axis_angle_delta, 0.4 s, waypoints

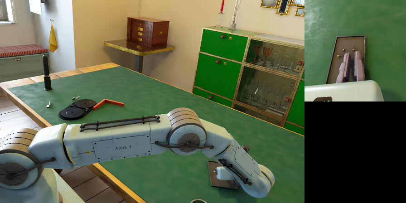R 694 -291 31, 57 64 -52, 75 -66 0, 11. Base. Camera -89 -538 640, 69 60 -42, 68 -73 8

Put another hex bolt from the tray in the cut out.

position: 1.4 1.6 -1.3; rotation: 0.09 -0.02 -1.00 5.2
base: 0.0 0.0 0.0
